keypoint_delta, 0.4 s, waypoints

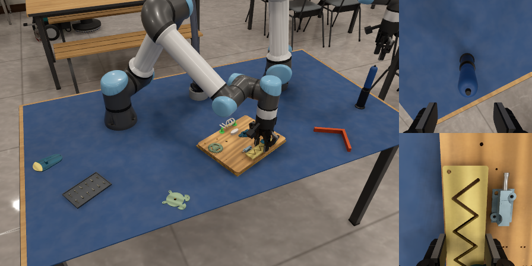R 257 872 1012, 0 100 0, -67 1 74, 38. L 803 636 1361, -1 100 0, 12 1 99, 58. Camera 925, 0 63 78, 100 -1 0

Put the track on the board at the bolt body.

R500500500493499507507499492 L504502502502500500502500500
